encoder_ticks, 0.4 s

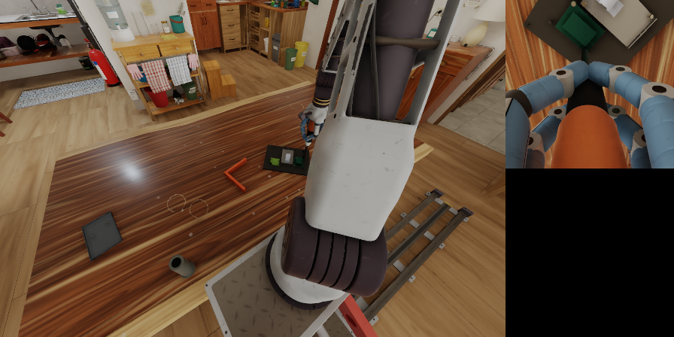R joints 49 31 112 1 37 -46, 617 -381 906, 0 1 -100, 100 -7 0, 0, tips 20 -7 145, 18 5 145, -18 4 145, -18 -10 146. Torso joints 410. Base. Head -34 50. Camera 275 147 1376, 53 -36 -77, -56 -83 0
2605,2398,3325,2060,2472,1528,0,20,-7,145,18,5,145,-18,4,145,-18,-10,146,410,0,0,2048,1660,2617

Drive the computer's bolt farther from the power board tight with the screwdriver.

2606,2399,3330,2064,2459,1524,0,19,2,141,18,-10,138,-18,-9,138,-18,7,138,409,0,0,2048,1661,2617
